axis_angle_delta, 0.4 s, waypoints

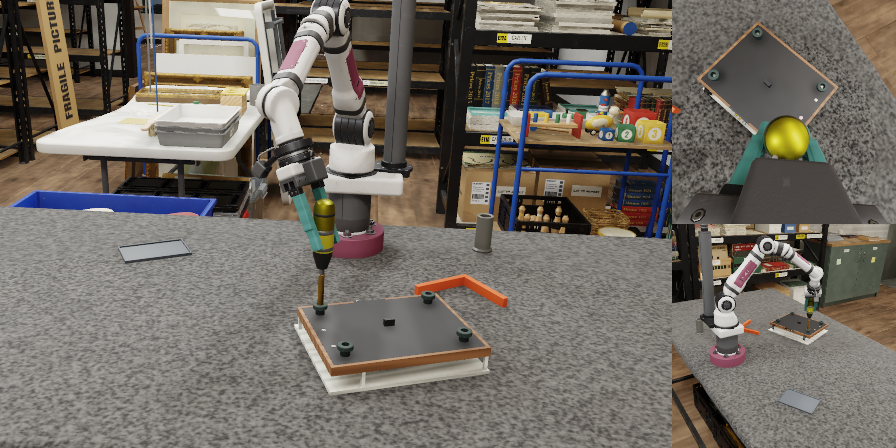R 468 -31 186, 26 37 -89, 83 -56 1, 36. Camera 1596 27 608, -94 -3 -33, -5 100 4

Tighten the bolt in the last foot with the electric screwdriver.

position: -0.1 0.0 0.0; rotation: -0.52 0.85 -0.07 0.3; gripper: 0.0
